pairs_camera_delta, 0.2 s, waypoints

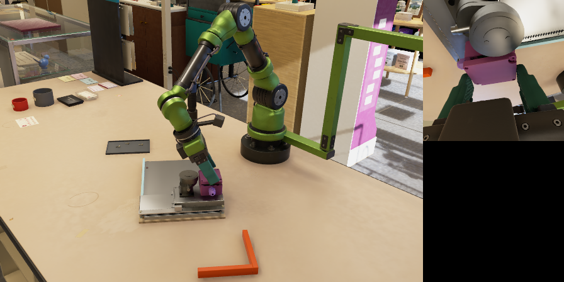R -1 83 1116, 44 78 44, -12 -44 89, 64. Camera 658, 2 -90 -44

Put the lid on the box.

position x=+0 y=+3 z=+2 rotation rx=-0.2 ry=+0.3 rz=+0.5 grip=-10
